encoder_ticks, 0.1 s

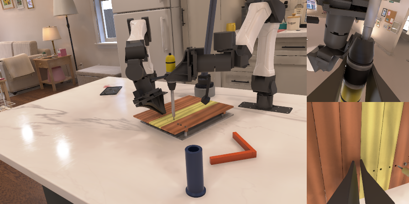R joints 35 36 76 54 71 38, 378 21 55, 0 39 -92, 1 92 39, 8. L joints 11 -6 140 -46 36 0, 414 92 200, 43 -90 1, 90 43 2, 32. Camera 1110 585 411, -73 -60 -32, -61 79 -10
2448,2455,2914,2664,2861,2478,8,2171,1983,3641,1529,2460,2050,32

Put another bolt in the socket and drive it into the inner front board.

2448,2455,2914,2664,2861,2478,8,2171,1995,3640,1516,2460,2050,26
